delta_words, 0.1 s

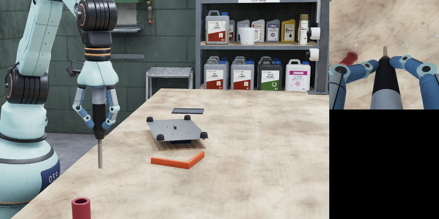R -160 262 1078, -3 100 1, 91 2 41, 23, tips 0 -18 145, 20 7 146, -16 12 146. Base. Camera 1244, 0 21 98, 100 1 0

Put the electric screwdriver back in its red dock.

R left 5 up 1 near 50 tipnear 1 close 15t500526484i463485473m534479472 B500500500
